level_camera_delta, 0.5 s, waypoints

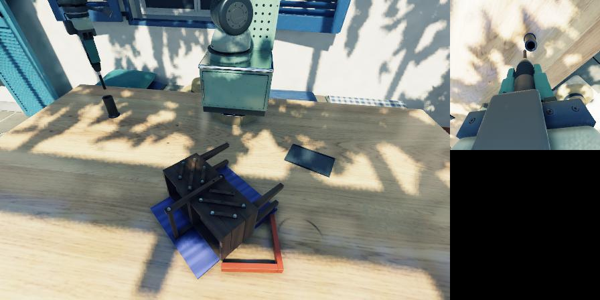R -460 255 776, -1 100 -1, -65 0 76, 32. Camera 502, 1 66 75, 100 -1 0

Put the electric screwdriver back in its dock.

R490548517500500500490
